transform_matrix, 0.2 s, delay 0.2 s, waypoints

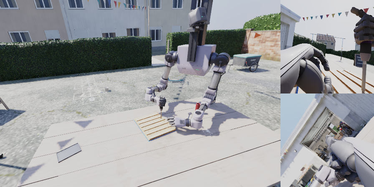R 351 -70 219, -45 89 5, 89 44 10, 0, tips 54 100 78, 21 35 63, 5 32 59, -11 29 52, -26 34 64. L 435 -23 67, 2 -88 -48, -77 29 -57, 3, tips 15 -34 108, 22 -59 109, 5 -44 74, -11 -40 66, -27 -37 59. Base. Camera 1262 371 734, -70 -59 -41, -63 78 -5
right matrix: -0.061 0.892 -0.447 0.351 -0.092 0.441 0.893 -0.070 0.994 0.095 0.055 0.219; gripper: 0.000; thumb: 0.054 0.100 0.078; index: 0.021 0.035 0.063; middle: 0.005 0.032 0.059; ring: -0.011 0.029 0.052; little: -0.026 0.034 0.064
left matrix: -0.638 -0.769 0.023 0.435 -0.379 0.288 -0.879 -0.023 0.670 -0.570 -0.476 0.067; gripper: 0.003; thumb: 0.015 -0.034 0.108; index: 0.022 -0.059 0.109; middle: 0.005 -0.044 0.074; ring: -0.011 -0.040 0.066; little: -0.027 -0.037 0.059
base: 0.000 0.000 0.000

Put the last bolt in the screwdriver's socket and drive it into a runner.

right matrix: -0.059 0.891 -0.450 0.351 -0.100 0.444 0.891 -0.071 0.993 0.098 0.063 0.215; index: 0.021 0.037 0.061; middle: 0.005 0.036 0.056; ring: -0.011 0.031 0.050; little: -0.026 0.035 0.062
left matrix: -0.629 -0.778 0.019 0.434 -0.377 0.283 -0.882 -0.023 0.680 -0.561 -0.471 0.068; gripper: 0.002; thumb: 0.016 -0.034 0.108
